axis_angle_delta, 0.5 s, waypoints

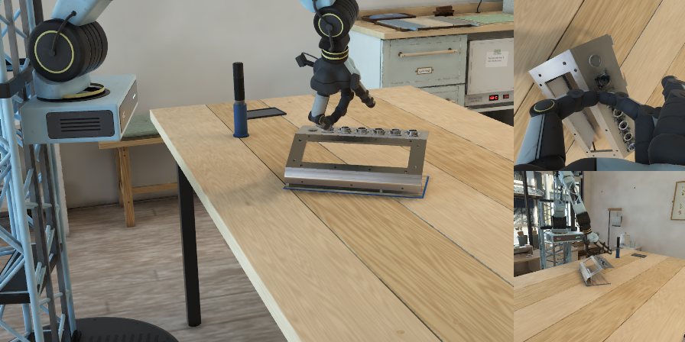R 649 53 138, 2 37 -93, 70 66 28, 0, tips 0 -13 157, 30 110 168, 0 8 160, -30 116 165. Camera 408 -1680 579, 3 95 -31, 100 -4 -3

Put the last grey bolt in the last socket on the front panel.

position: 0.7 1.0 -1.1; thumb: 0.0 0.1 0.0; index: 0.0 0.0 0.0; middle: 0.0 -0.2 -0.1; ring: 0.0 0.2 -0.2
